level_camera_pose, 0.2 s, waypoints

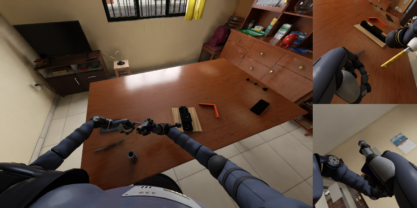R -63 449 186, -44 -33 -84, -55 -64 54, 0, tips 67 96 77, 21 35 77, 5 31 69, -11 29 63, -27 39 71. L -149 620 284, 68 50 -54, -60 -3 -80, 0, tips 18 -41 106, 19 -53 107, 7 -45 63, -10 -43 56, -22 -42 51. Base. Head 9 50. Camera 696, 0 77 64, 100 0 0
R484612296456467416445436554000t500500500i500500500m500500500r500500500l500500500 L463655321568550446440497420000t500500500i500500500m500500500r500500500l500500500 B500500500 E500500

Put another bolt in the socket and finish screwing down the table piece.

R484613297456467417446436554000t497499503i500500494m500503495r500503497l500501498 L469654319574540446442497418000t501496497i501505497r499500501 E499500
